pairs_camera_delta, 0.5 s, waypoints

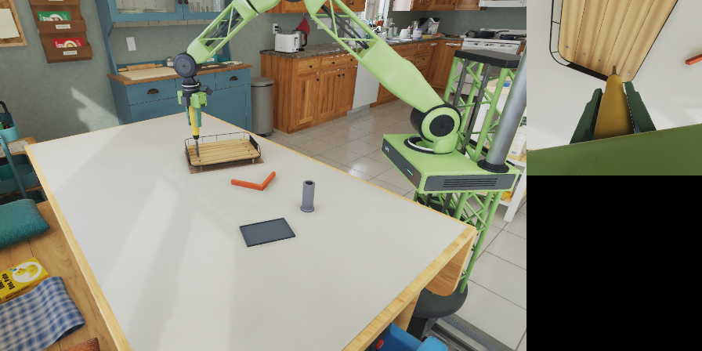R -278 -202 1297, 0 88 48, 83 26 -49, 34. Base. Camera 600, -1 -89 -47

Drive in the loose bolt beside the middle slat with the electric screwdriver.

position x=+0 y=+5 z=+3 rotation rx=+0.0 ry=+0.5 rz=+0.3 grip=-34 | base forward=+0 left=+0 turn_left=+0.0
